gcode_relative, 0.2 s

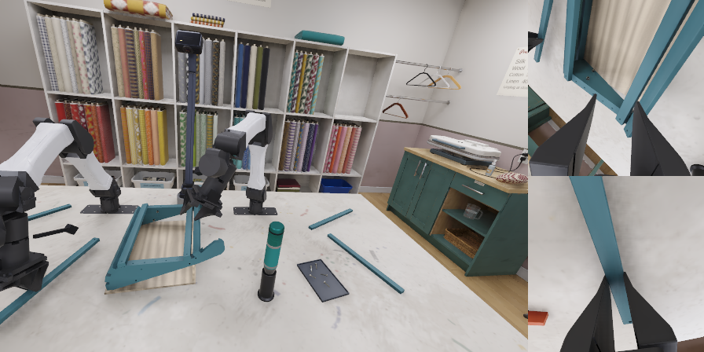R 484 -298 37, 20 -5 -98, 25 97 0, 18. L 361 51 167, 21 -49 -85, -18 83 -53, 44. Camera 990 135 556, -91 18 -37, 15 98 11

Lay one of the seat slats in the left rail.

T1 G91 G1 X4.6 Y5.8 Z26.8 A2.5 B-1.7 C-0.3 S7.9
T2 G91 G1 X4.2 Y-27.9 Z-4.3 A-5.9 B-1.4 C2.6 S44.0
